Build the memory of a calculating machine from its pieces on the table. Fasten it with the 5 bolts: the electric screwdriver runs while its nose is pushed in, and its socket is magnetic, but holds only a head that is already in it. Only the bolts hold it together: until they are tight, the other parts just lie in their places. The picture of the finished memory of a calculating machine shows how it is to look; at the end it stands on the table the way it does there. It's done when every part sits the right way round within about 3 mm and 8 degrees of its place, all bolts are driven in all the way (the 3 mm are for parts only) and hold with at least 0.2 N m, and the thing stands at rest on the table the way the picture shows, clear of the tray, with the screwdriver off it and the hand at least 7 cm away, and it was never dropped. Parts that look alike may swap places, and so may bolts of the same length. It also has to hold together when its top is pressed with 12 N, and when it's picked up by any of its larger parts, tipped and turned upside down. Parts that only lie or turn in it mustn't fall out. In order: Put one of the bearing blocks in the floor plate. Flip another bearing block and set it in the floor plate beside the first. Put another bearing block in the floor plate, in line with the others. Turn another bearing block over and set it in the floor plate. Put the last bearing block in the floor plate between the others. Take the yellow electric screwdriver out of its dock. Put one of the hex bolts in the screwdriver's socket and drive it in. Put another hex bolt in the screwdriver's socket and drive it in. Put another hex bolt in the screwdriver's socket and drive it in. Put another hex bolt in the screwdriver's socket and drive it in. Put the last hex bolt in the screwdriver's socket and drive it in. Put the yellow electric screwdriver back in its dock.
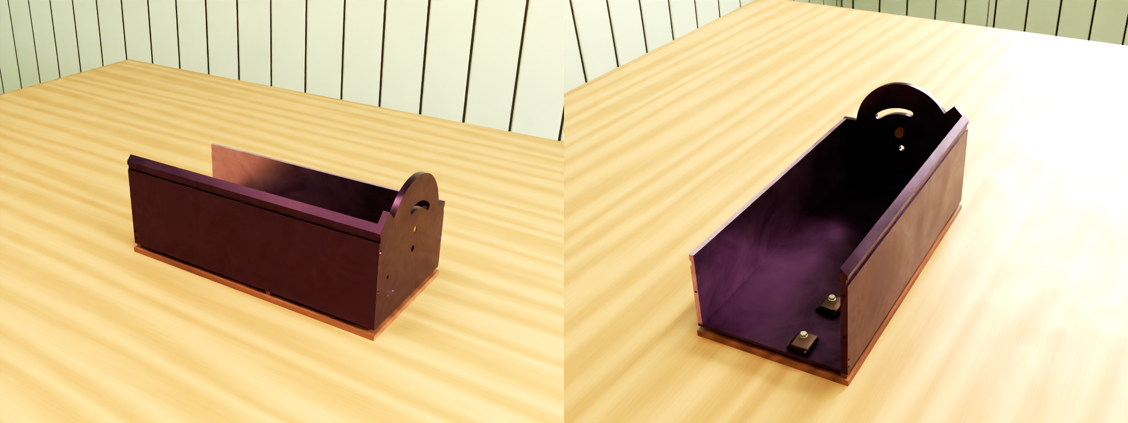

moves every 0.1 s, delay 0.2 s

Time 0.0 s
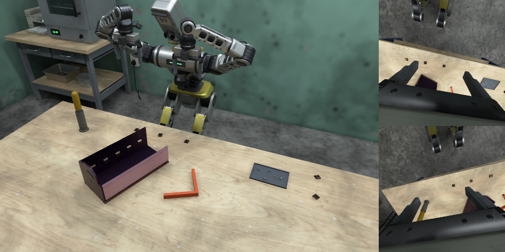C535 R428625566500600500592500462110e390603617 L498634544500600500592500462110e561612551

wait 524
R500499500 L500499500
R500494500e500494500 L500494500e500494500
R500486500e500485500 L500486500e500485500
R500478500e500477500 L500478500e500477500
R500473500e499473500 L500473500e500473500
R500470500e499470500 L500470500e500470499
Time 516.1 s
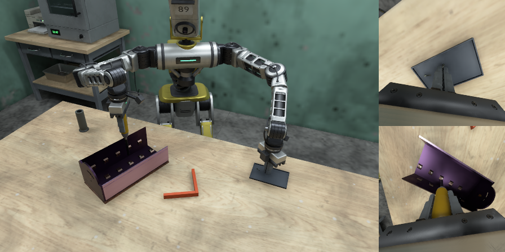C535 R437655469501600501495501400031e391624519 L581704459500600500546500411002e593624526

R524481506505500490500e506484496 L494484501500508502500
R530476508507500488500 L491484504501514504500e505496504
R537469508507500486500e514491490 L486479505501520506500
R542466510507500485500 L482479507500525507500e504491504
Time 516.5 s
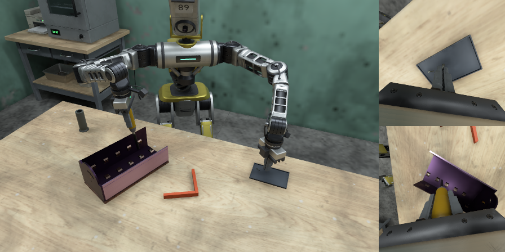C535 R449645472517598509496510401031e393618518 L578696460496600501532502405002e595623527

R542468510509500484500e518498488 L477486510500531509500
R541467509509500484500 L474484509500535511500
R537473509507500486500 L472486510498537512500
R533482508506500488500 L472490511497537512500
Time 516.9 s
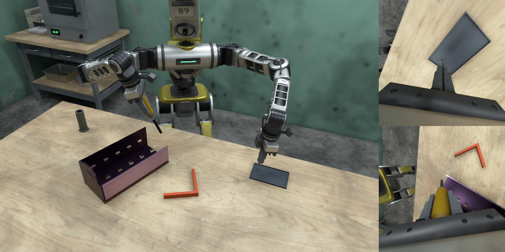C535 R465633475537591519499521402031e401615512 L570690463485599504492503400002e597619529

R526485506505500490500 L472487511495537513500
R519489505504500493500 L471486511494537513500
R513494503502501496500 L472487510493536514500
R508499502501500498500 L472487510492536514500
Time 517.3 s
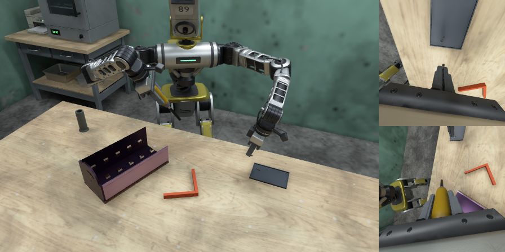C535 R476627478549583526503528404031e405616509 L557685468471595510441491419002e598620530

R504501501 L473486510490535515500
R502500500500500499500 L473485511488535516500
R500499500 L474485511487534516500
L473485510486533516500
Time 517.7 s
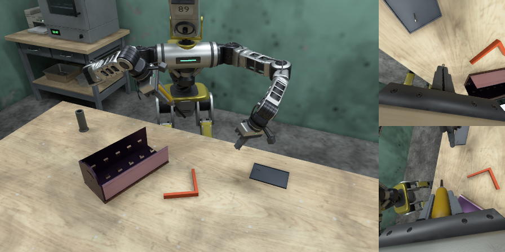C535 R479627479551582526503529404031e406616509 L544678473456588516413463468002e598623530

L473485510485532517500
L473485511484532517500
L473485510483531518500
L471485510482530518500
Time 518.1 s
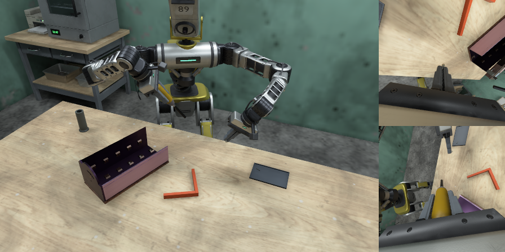C535 R479627479551582526503529404031e406616509 L533671478444580521422440520002e598626530

L472486511481529519500
L473486511480528519500
L473485511479527520500
L472484510478525520500
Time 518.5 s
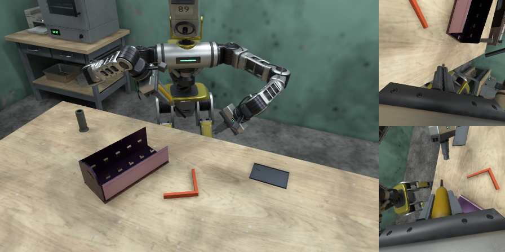C535 R479627479551582526503529404031e406616509 L523666482434571525453435560002e597631529

L473486510479522518500
L473490509481520516500
L474494509484516514500
L476496507488512511500
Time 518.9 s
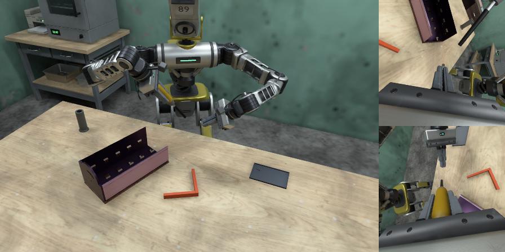C535 R479627479551582526503529404031e406616509 L511660486426560529494451587002e594636528

L479498506492507507500
L483500505496504504500
L488501503498502502500
L493502501
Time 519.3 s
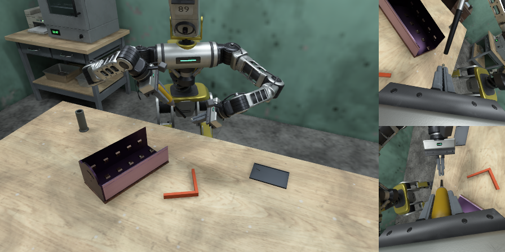C535 R479627479551582526503529404031e406616509 L502659489423555532511462592002e591640526

L496502501
hold
hold
hold
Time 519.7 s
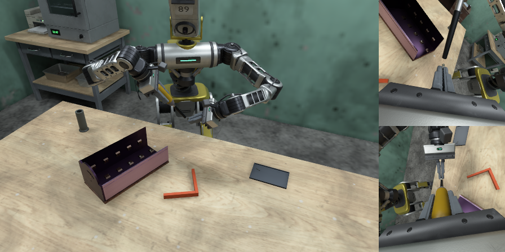C535 R479627479551582526503529404031e406616509 L500660490423555532512463592002e590640526

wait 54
R500500500
R502501501
R504502502
R504502502
R504502502 L500499500
R503502502
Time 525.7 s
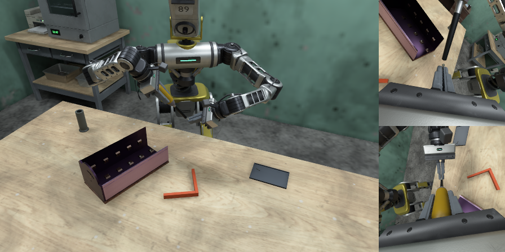C535 R480628479551582526503529404031e406617509 L500660490423555532512463592002e590640526

R503503501
R502502501
R502502501
R502501501
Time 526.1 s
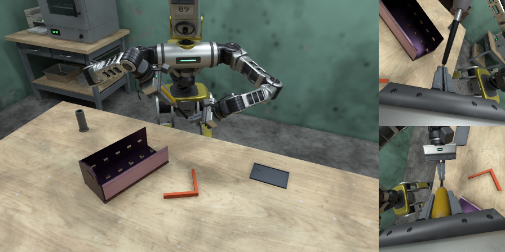C535 R481629480551582526503529404031e406617509 L500660490423555532512463592002e590640526

R502501500500499500500
R501501500498496499500 L500499500
R501501500496493497500
R500501501494490496500
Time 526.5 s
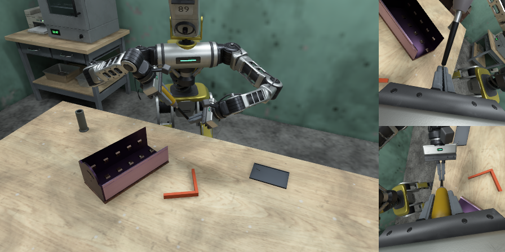C535 R482629480551582527506528404031e406617509 L500660490423555532511463592002e590640526

R500501501492488496500
R500501501491486495500
R500500501491485495500
R501500501490484495500
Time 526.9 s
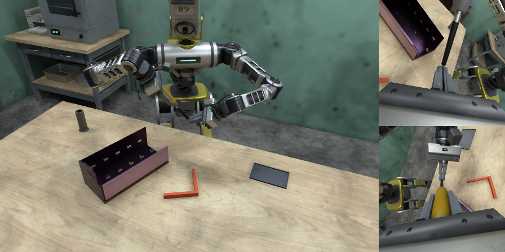C535 R481629480551582526520518404031e406619508 L500660490423555532511463592002e590640526

R501500501490483495500
R501500500490483495500
R501500499491484495500
R500500499490484495500
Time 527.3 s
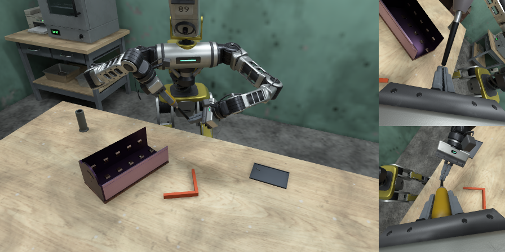C535 R482630480551582526546500411031e407620508 L500660490423555532512463592002e590640526

R500500500490484495500
R500500501490484495500
R500499501490484495500
R500499501490484495500
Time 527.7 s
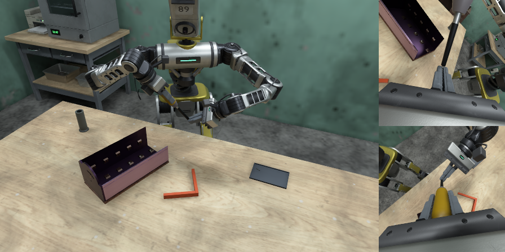C535 R482630480551582526563486424031e408621507 L500660490423555532511463592001e590640526

R500500500490484495500e500500500
R500500500491485495500
R500500500493488496500
R500500500497495499500
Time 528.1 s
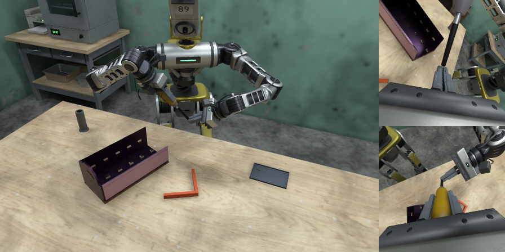C535 R482630480551582526577470444031e408622507 L500660490423555532512463592002e590640526

R500499500502502501500
R500499500504506502500
R500499501505507503500
R500500501505508503500
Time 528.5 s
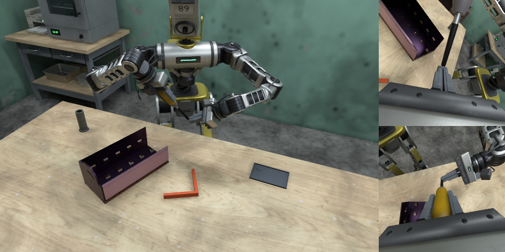C535 R482630480551582526579468448031e409622507 L500660490423555532512463592001e590640526

R500500501504507502500
R500500500503504501500
hold
hold
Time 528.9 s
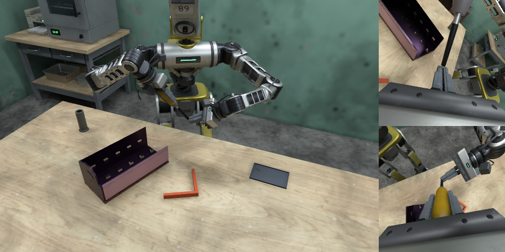C535 R482630480551582526574474438031e408622507 L500660490423555532512463592002e590640526

hold
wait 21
L500500500500500501514
L500500500500500501511
hold
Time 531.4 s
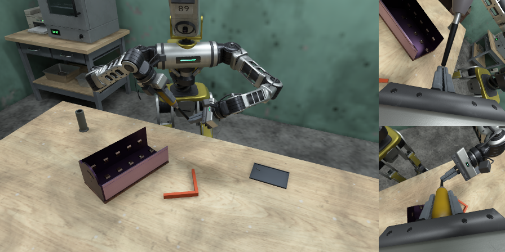C535 R482630480551582526574474438031e408622507 L500660490423555532512463592002e590640526

hold
hold
hold
hold
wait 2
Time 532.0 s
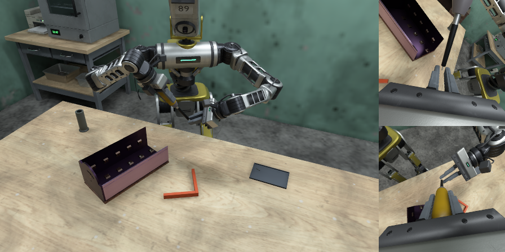C535 R482630480551582527574474438031e408622507 L500660490422554532512463592013e590640526

hold
hold
hold
hold
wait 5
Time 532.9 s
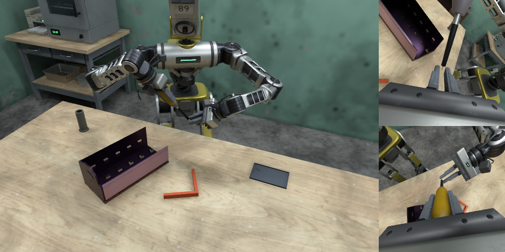C535 R482630480551582527574474438031e408622507 L500660490422554532512463592013e590640526

hold
hold
hold
hold
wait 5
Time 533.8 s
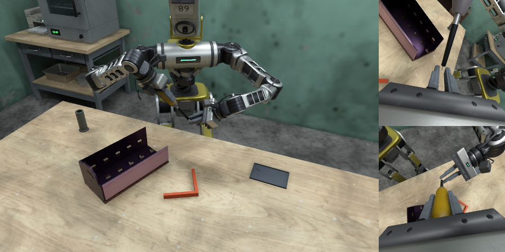C535 R482630480551582527574474438031e408622507 L500660490422554532512463592013e590640526

hold
hold
hold
hold
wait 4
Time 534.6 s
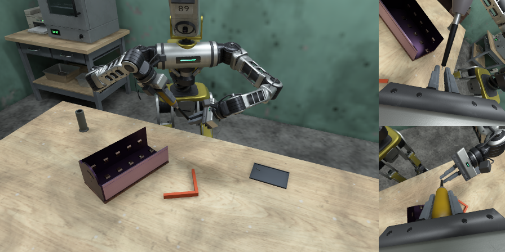C535 R482630480551582527574474438031e408622507 L500660490422554532512463592013e590640526

hold
hold
hold
hold
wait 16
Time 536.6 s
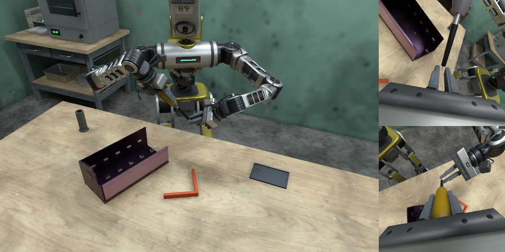C535 R482630480551582527574474438031e408622507 L500660490422554532512463592013e590640526

hold
hold
hold
hold
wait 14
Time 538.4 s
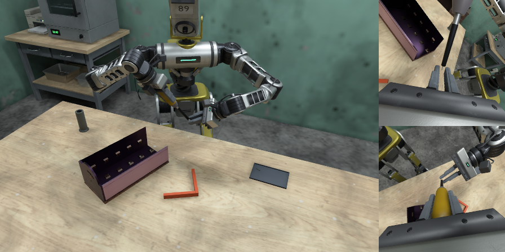C535 R482630480551582527574474438031e408622507 L500660490422554532512463592013e590640526

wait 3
R499498500
R498496500 L502499499
R495494498500501501500 L506498498499500499500
R490494495500503502500 L511497497
R483496492501505504500 L517497495497501498500
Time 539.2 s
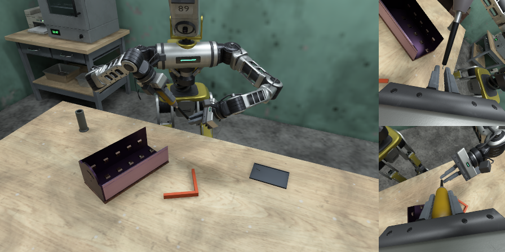C535 R481629480550582526574475438031e408621507 L501659489423555532512463592013e590640526

R475500489502509508500e489487506 L523500492495503496500
R469504487502513511500e485482509 L530505489492505494500e505491502
R462511485502517514500e482482513 L536511487489507492500
R457518483502520516500 L542516485486509490500
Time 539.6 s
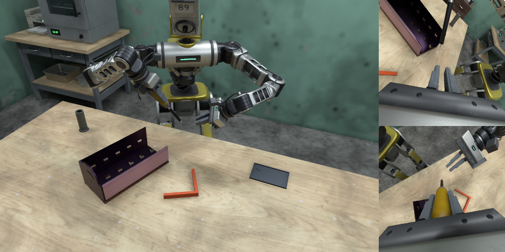C535 R469629475543588521566486426031e404616510 L513660485428563530514472595013e592636527

R453520482501523518500 L545518483484511487500
R452522483500525518500e484493512 L547522483483513486500
R452524482499525518500 L548525483483514485500
R454523481498525517500e488496510 L549526482483515484500
